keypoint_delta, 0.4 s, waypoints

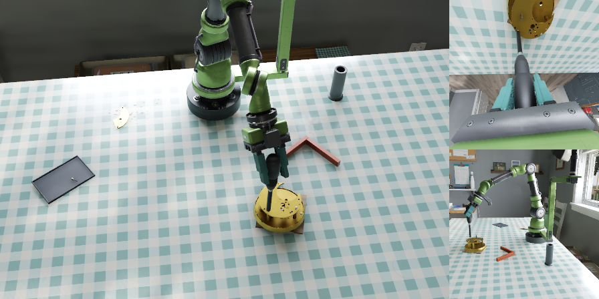R 109 987 763, 22 82 -53, 92 0 39, 39. Camera 1974, 0 76 65, 100 0 0

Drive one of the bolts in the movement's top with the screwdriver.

R499497500510500504492500496
